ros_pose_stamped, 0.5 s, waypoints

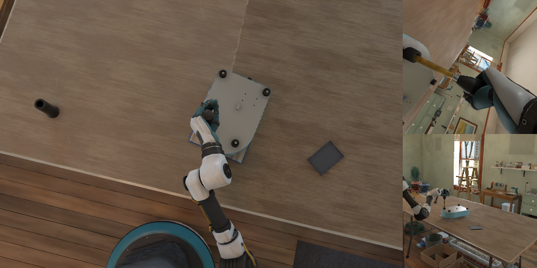R 572 -426 239, 68 -69 -25, 71 71 -1, 0, tips 16 41 122, 21 49 125, 6 45 124, -12 47 121, -27 56 109. Base. Camera 312 -306 1259, 18 -6 -98, -29 -96 0
pose: {position: {x: 0.5724, y: -0.4261, z: 0.2392}, orientation: {x: 0.300, y: 0.732, z: -0.240, w: 0.563}}
gripper: {position: 0.0000}
thumb: {thumb_x: 0.0160, thumb_y: 0.0412, thumb_z: 0.1220}
index: {index_x: 0.0212, index_y: 0.0488, index_z: 0.1250}
middle: {middle_x: 0.0057, middle_y: 0.0446, middle_z: 0.1236}
ring: {ring_x: -0.0124, ring_y: 0.0473, ring_z: 0.1213}
little: {little_x: -0.0266, little_y: 0.0561, little_z: 0.1089}
base: {forward: 0.0000, left: 0.0000, turn_left: 0.000}

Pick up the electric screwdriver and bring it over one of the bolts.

pose: {position: {x: 0.5743, y: -0.4230, z: 0.2389}, orientation: {x: 0.300, y: 0.731, z: -0.241, w: 0.564}}
thumb: {thumb_x: 0.0201, thumb_y: 0.0637, thumb_z: 0.1117}
index: {index_x: 0.0183, index_y: 0.0271, index_z: 0.1139}
middle: {middle_x: 0.0052, middle_y: 0.0398, middle_z: 0.1208}
ring: {ring_x: -0.0124, ring_y: 0.0472, ring_z: 0.1213}
little: {little_x: -0.0258, little_y: 0.0561, little_z: 0.1089}
base: {forward: -0.0002, left: -0.0002, turn_left: -0.001}
